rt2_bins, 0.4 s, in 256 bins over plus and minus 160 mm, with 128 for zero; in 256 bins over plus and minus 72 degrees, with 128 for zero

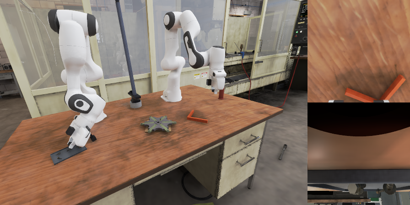R 373 -503 33, 15 -69 -71, 98 22 0, 13. L 480 401 170, 0 0 -100, 87 -49 0, 30. Camera 1143 -393 473, -84 42 -35, 47 88 -6

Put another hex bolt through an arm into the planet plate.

0 130 124 120 128 128 128 212 128 128 128 128 128 128 158
